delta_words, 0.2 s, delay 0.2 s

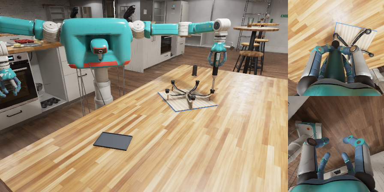R -673 362 852, 0 100 1, -92 -1 39, 50, tips 0 -31 123, 32 0 123, 0 32 123, -32 0 123. L 423 271 1053, 2 100 -4, -31 -3 -95, 23, tips 0 15 122, 14 0 121, 0 -21 122, -21 0 122. Base. Camera 512, 0 41 91, 100 0 0

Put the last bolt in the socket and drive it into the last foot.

R right 0 open 1t500500500i499500500m500500500r501500500 L left 1 down 6 near 1 tipaway 0 close 15t500486492i477491485m499532479r530491481 B500500500
